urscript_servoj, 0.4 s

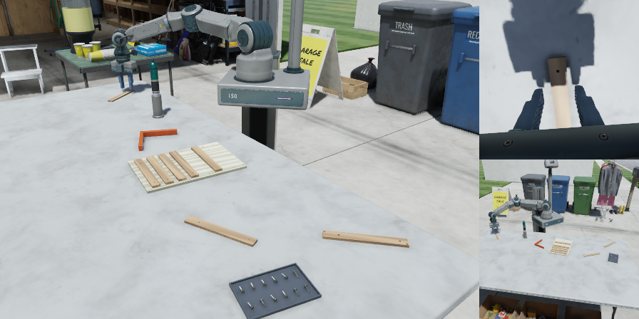R joints 132 82 67 61 108 -74 115, -111 -643 35, -1 0 -100, 16 99 0, 39. Torso joints 518. Base. Camera 1607 221 556, -88 -16 -44, -18 98 0
servoj([2.2977, 1.4377, 1.1641, 1.0679, 1.8893, -1.2924, 2.0029])
rq_move(165)
set_torso([0.518])
set_base([0.000, 0.000, 0.0000])

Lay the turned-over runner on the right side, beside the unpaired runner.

servoj([2.2751, 1.4327, 1.1646, 1.0765, 1.8992, -1.2927, 2.0313])
rq_move(155)
